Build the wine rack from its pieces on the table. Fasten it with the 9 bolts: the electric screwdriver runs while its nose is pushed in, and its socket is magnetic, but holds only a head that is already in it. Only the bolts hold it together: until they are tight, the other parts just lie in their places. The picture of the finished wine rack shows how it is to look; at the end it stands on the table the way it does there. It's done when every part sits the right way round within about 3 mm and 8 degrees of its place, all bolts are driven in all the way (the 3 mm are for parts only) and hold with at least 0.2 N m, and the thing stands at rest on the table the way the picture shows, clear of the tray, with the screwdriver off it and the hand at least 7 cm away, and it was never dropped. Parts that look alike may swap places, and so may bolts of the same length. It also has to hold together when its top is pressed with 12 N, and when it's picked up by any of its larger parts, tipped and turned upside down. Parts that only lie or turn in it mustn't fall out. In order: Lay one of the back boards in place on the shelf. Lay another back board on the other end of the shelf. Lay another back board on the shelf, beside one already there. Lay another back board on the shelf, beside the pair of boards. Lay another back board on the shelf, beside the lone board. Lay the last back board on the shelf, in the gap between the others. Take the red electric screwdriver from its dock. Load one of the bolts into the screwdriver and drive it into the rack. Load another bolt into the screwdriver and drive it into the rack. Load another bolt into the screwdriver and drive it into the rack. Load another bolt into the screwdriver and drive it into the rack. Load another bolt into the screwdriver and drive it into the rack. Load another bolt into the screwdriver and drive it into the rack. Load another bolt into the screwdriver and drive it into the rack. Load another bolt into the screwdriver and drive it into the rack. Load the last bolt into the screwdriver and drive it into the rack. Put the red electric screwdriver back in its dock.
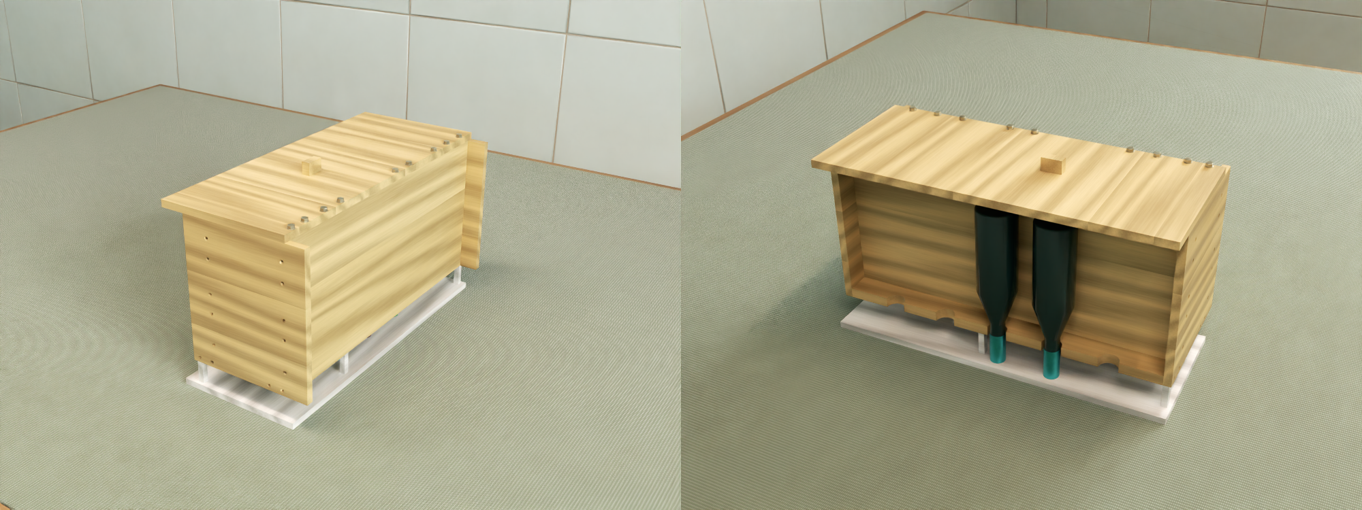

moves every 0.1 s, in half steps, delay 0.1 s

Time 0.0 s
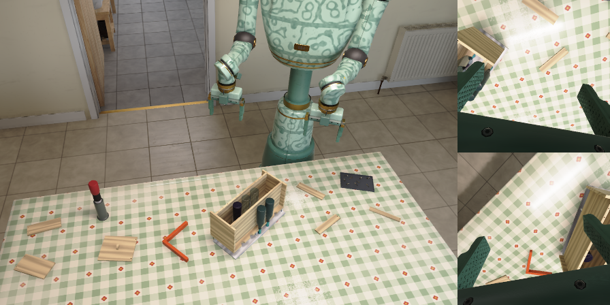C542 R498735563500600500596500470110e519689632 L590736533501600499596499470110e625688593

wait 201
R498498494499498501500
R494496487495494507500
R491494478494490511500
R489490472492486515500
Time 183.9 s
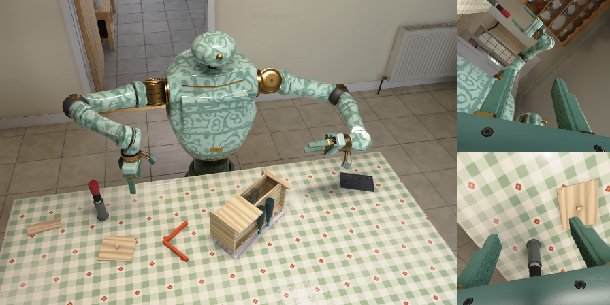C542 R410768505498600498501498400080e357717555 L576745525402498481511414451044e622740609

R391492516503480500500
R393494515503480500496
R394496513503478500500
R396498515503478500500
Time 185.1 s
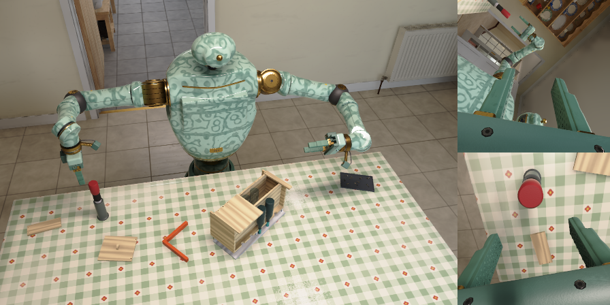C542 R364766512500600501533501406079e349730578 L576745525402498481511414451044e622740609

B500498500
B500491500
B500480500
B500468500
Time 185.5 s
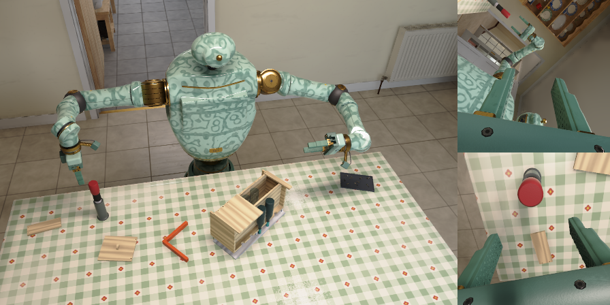C542 R361765511499600501533501406079e345730577 L574745524402498481511414451044e618740609

B500459500
B500453500
B500450500
B500452500
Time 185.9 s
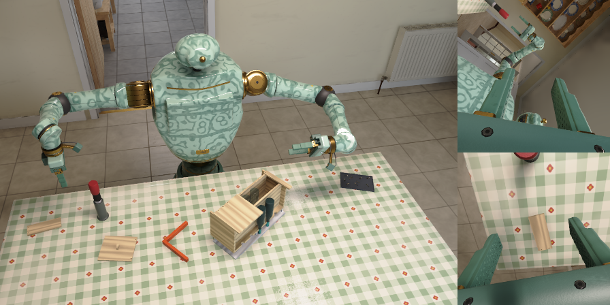C542 R340766507500600501533501406079e326730573 L552745520402498481511414451044e599740605

B500456499
B500463499
B500474500
B500486500
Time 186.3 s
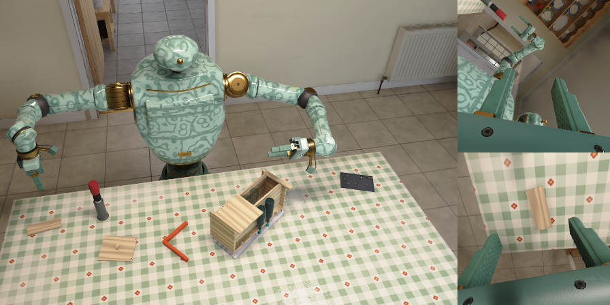C542 R325766505500600501533501406079e310730571 L537745517402499481511414451044e583740602

hold
hold
hold
hold
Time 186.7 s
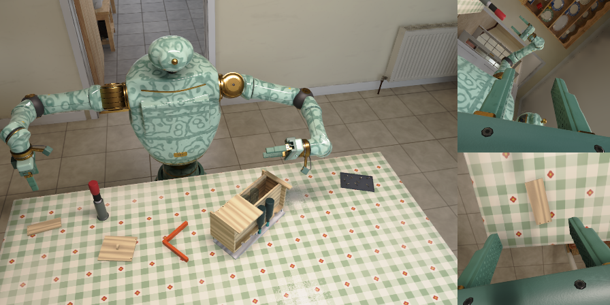C542 R324766504500600501533501406079e309730570 L536745517402498481511414451044e582740602

hold
hold
hold
hold
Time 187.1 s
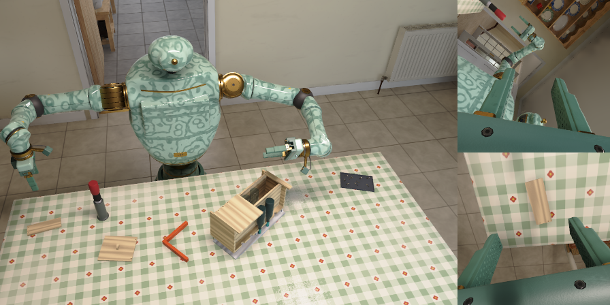C542 R324766504500600501533501406079e309730570 L536745517402498481511414451044e582740602

hold
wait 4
R500502500
R500514500
R501530501
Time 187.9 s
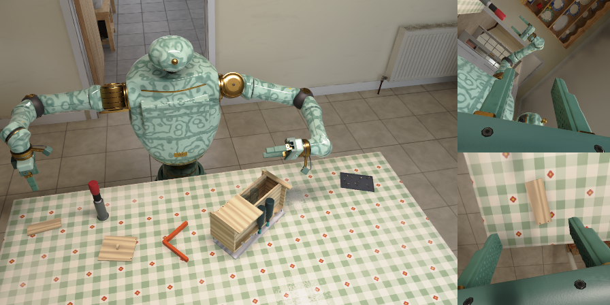C542 R324766504500600501533501406079e309730571 L536745517402498481511414451044e582740602

R503554503
R501576504
R501588501
R500592500e500514506
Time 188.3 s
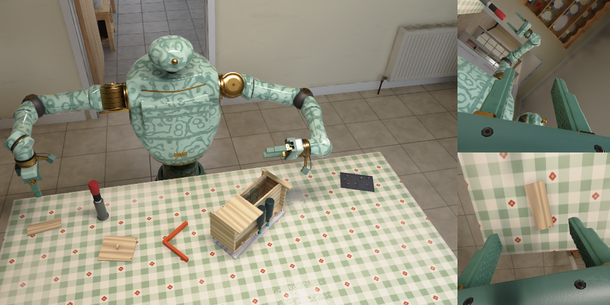C542 R324782505500600501533501406079e309732573 L536745517402498481511414451044e582740602

R500594500
R500592500
R500584500e501488489
R499574501
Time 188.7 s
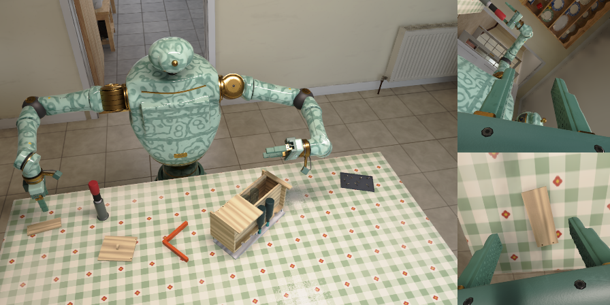C542 R324800504500600501533501406079e309732571 L536745517402498481511414451044e582740602

R499554501
R500534500
R500516500
hold
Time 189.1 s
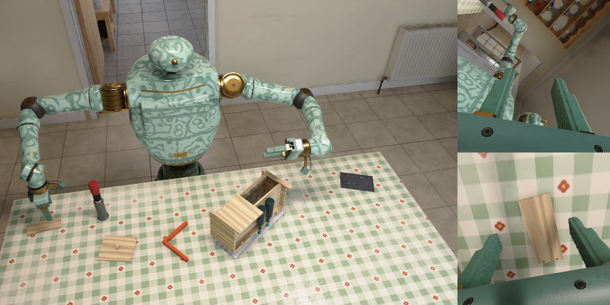C542 R324810504500600501533501406079e310731569 L536745517402498481511414451044e582740602

hold
hold
hold
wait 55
R500500500500500500496
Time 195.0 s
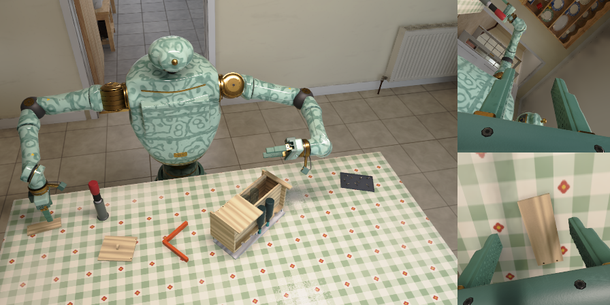C542 R324810504500600501533501406079e310731569 L536745517402498481511414451044e582740602

R488514495500498500500
R474530488500498500493
R459548480500498500500
R449558476500498500500
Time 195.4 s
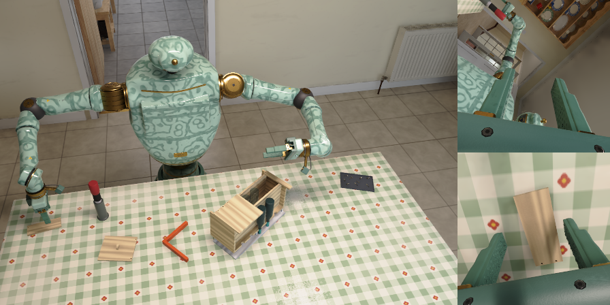C542 R319817502500600501534501406068e310730564 L536745517402498481511414451044e582740602

R455554479
R470540487499498501500
R485530492e507508481
R493522495499500501503
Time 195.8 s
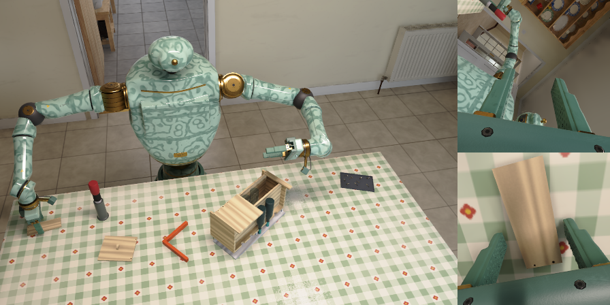C542 R312826499500600501535501406068e313730556 L536745517402498481511414451044e582741602

R497514497
R500504500499500499496
R499502501
hold
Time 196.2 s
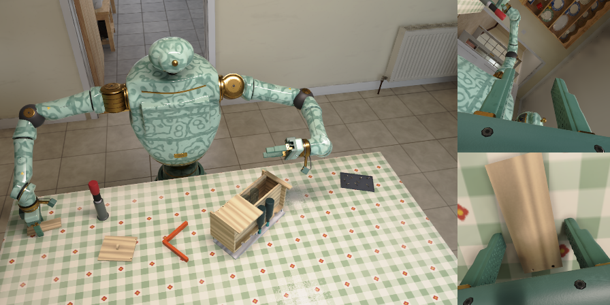C542 R311828499500600500535500406065e313731555 L536745517402498481511414451044e583741602

hold
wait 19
R500502503500500500460
R500502503500500500460
R500502503500500500460
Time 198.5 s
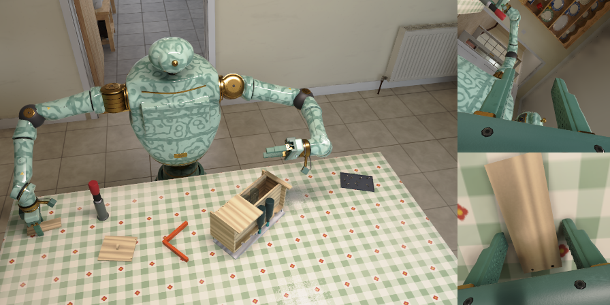C542 R312828498500600500535500406065e313731555 L536745517402498481511414451044e583741602

hold
R500502500500500500460
R500502500500500500490
R500502500500500500490
R499502501500500500490
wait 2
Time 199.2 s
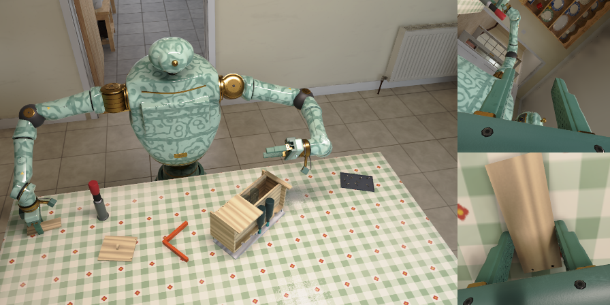C542 R312828498500600500535500407048e313731555 L536745517402498481511414451044e583741602

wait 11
R500494500
R501476499500502500500
R513456497500504500500
R536442492500510500500
R559446485501514501500
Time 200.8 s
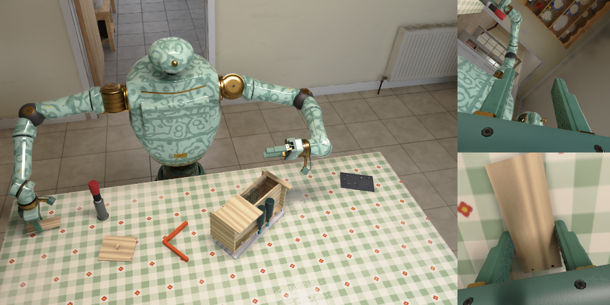C542 R314821498500600500533500406048e312730559 L536745517402498481511414451044e583741602

R577460475501516501500
R590472472501518499500
R595474478500518497500
R597476483499516499500
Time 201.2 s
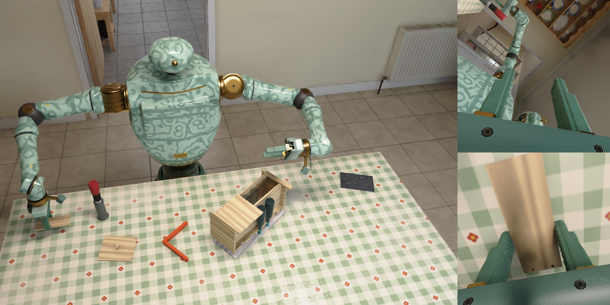C542 R333813492500600501519501402048e314728553 L536745517402498481511414451044e583741602

R598476481500516500500e521498455
R598478475500516500500
R597478473500516500500
R592474475499518499500
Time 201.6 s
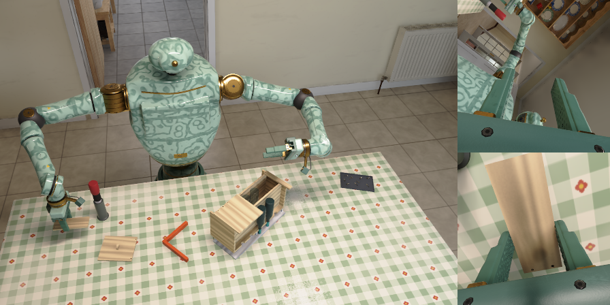C542 R355808487499600501507501400048e319727542 L536745517402498481511414451044e583741602

R594472476500518497500
R596470479501516499500
R597472483500516500500
R597472486499516499500
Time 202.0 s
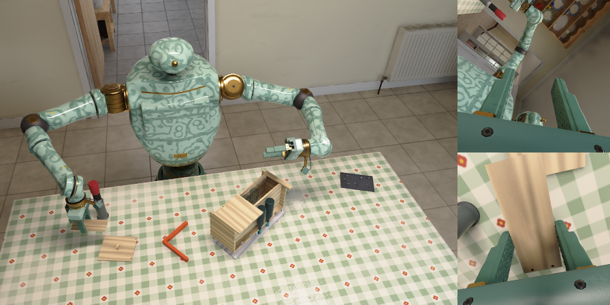C542 R373802482500600501496501400048e328725530 L536745517402498481511414451044e583741602

R596474490499516499500
R595474493500518500500
R597470497500518500500
R598466502500516500500e561482460
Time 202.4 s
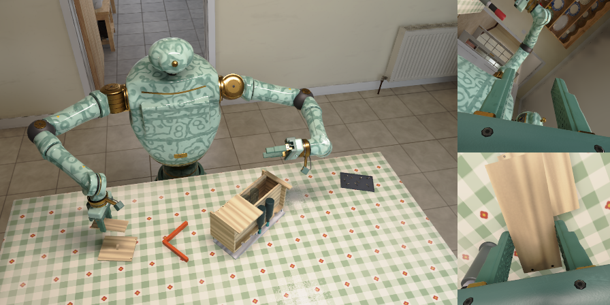C542 R397796480500600501481501402048e340724519 L536745517402498481511414451044e583741602

R597464507499516499500
R596466512499516499500
R594470516500516500500
R592472517501516499500
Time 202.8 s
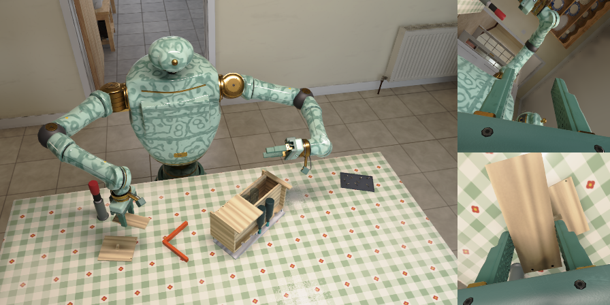C542 R415790481500600500471500404048e354720511 L536745517402498481511414451044e582741602

R591472521500518497500
R590474527499518499500
R594474531500516500500
R596474536500516500500
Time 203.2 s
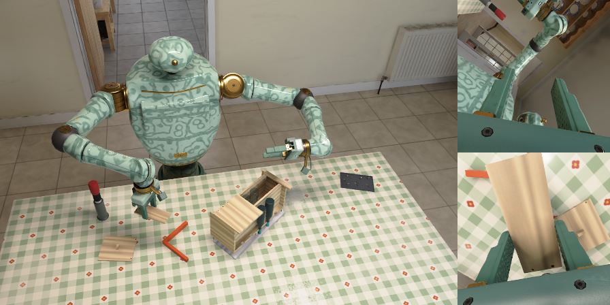C542 R436784486500600501458501409048e369719506 L536745517402498482511414451044e582740602

R594474537500516500500
R590474538499516499500
R588474537499516499500
R588474537500518500500
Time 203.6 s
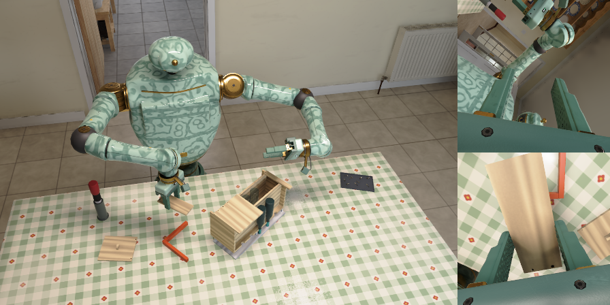C542 R456779493500600500447501415048e386717504 L536745517402498482511414451044e582740602

R591470540500518500500
R591470542499516499500
R590472541500516497500
R579476535500514497500
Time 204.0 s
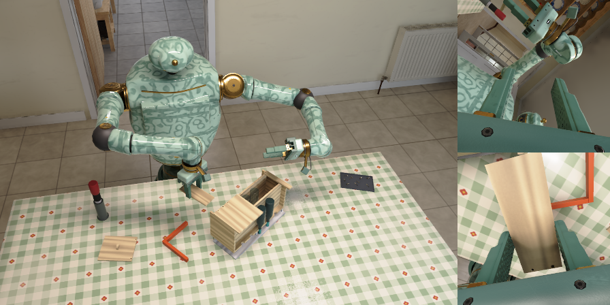C542 R476773501500600501437501422048e405714507 L536745517402498482511414451044e582740602

R561480526499512499500
R540486518
R516494510500504500500
R503498503
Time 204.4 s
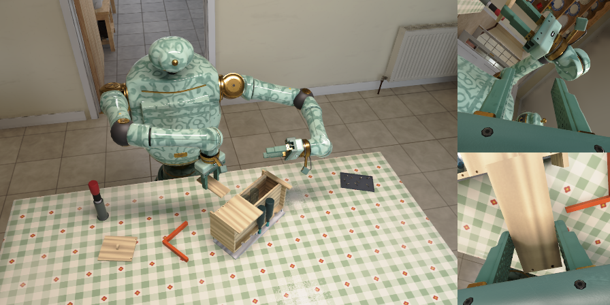C542 R488769506501600500431501428048e414713510 L536745517402498482511414451044e582740602

hold
hold
hold
B500503500
B500510500
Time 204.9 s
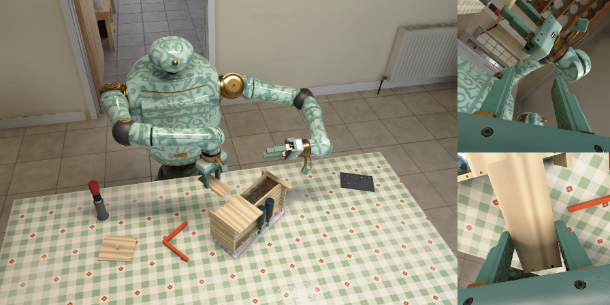C542 R488769506501600501431501428048e415713510 L536745517402498481511414451044e583740602

B500519500
B500527500
B500534500
B500540500
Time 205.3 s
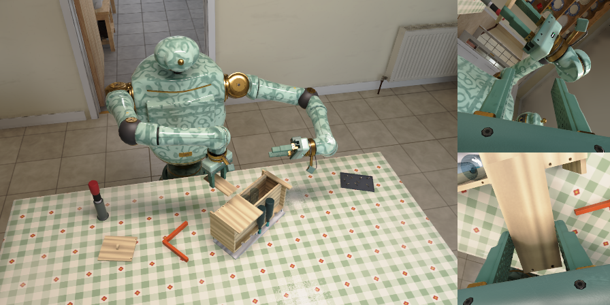C542 R499769508501600501431501428048e425713512 L547745519402498481511414451044e594740604

B500545500
B500549500
B500550500
B500549500
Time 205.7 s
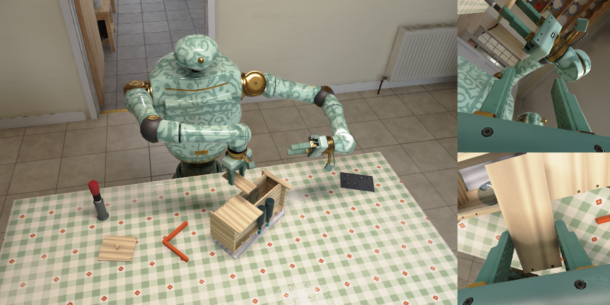C542 R517769511501600501431501428048e445713516 L564745522402498481511414451044e614740608

B500548500
B500545500
B500539500
B499533500
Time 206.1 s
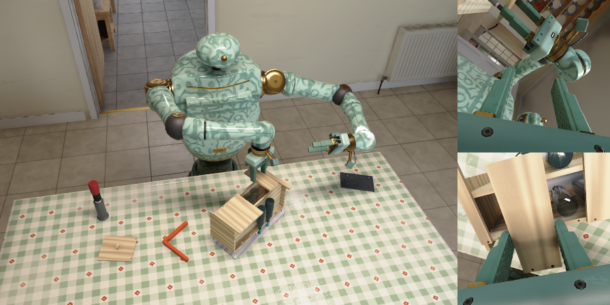C542 R537769515500600501431501428048e464713519 L584745526402498481511414451044e632740611

B499526500
B500518500
B500509500
hold
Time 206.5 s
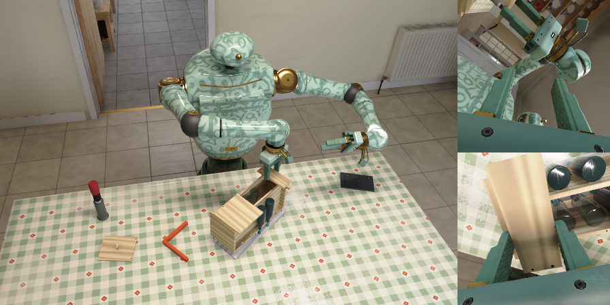C542 R546769517500600500431501428048e472713521 L594745528402498481511414451044e640740613

hold
hold
hold
hold
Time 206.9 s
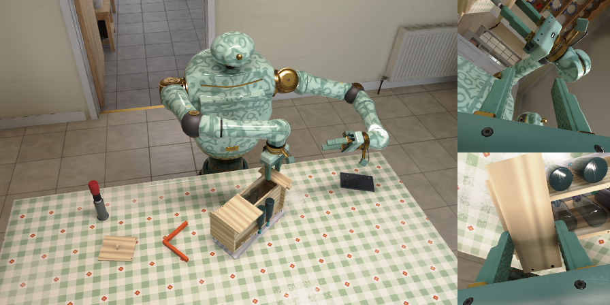C542 R546769517501600501431501428048e472713521 L594745528402498481511414451044e640740613

hold
hold
hold
hold
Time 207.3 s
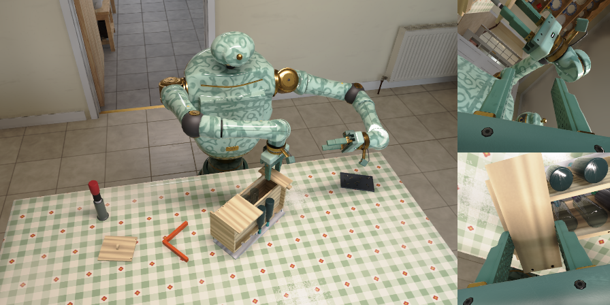C542 R546769517501600501431501428048e472713521 L594745528402498481511414451044e640740613

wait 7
R499502501
R497514500
R495528497
R493540495
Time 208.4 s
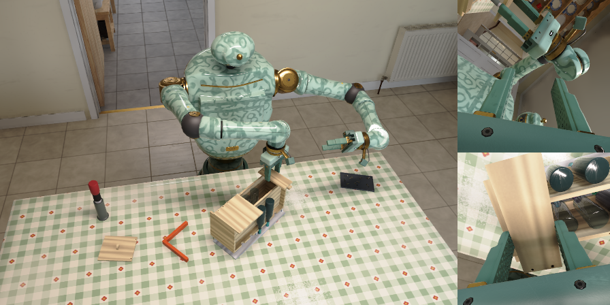C542 R545774517501600501431501428048e472715521 L594745528402498481511414451044e640740613

R495544497
R496536498
R499524501
R500512503
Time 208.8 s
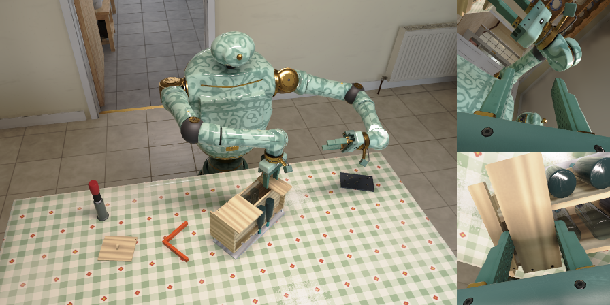C542 R545780516501600501431501428048e471720520 L594745528402498481511414451044e640740613

hold
hold
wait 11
R496502504
R490506509
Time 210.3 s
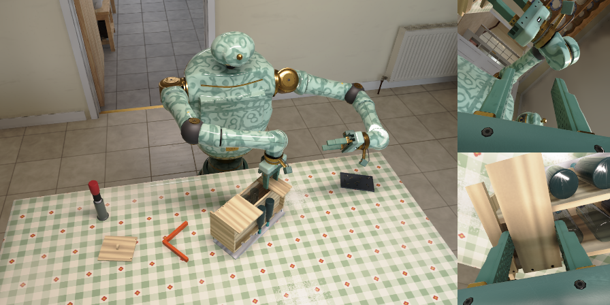C542 R545781517501600501431501428048e471720520 L594745528402498481511414451044e640740613

R487510512
R490512509
R493514507
R497512505
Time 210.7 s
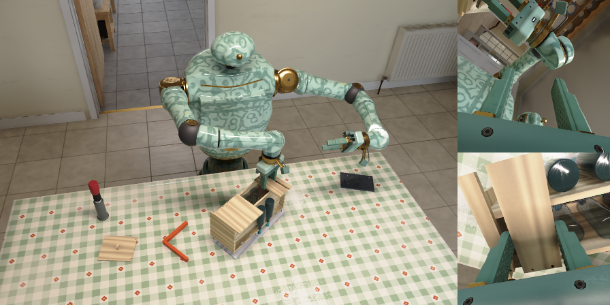C542 R542784518501600501431501428048e469721519 L594745528402498481511414451044e640740613

R498508504
hold
R500500500
hold
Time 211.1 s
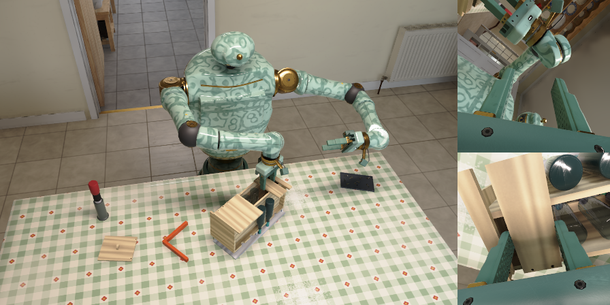C542 R542785519501600501431501428048e469722519 L594745528402498481511414451044e640740613

hold
R499498501500500500514
R499498501500500500506
hold
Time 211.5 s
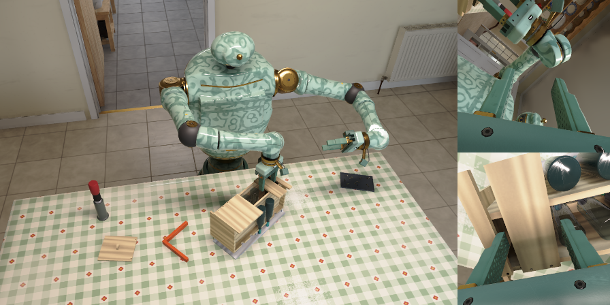C542 R542785518501600501431501428055e469722519 L593745528402498481511414451044e640740613

hold
hold
R500498497503500495500
R503496495508500491500
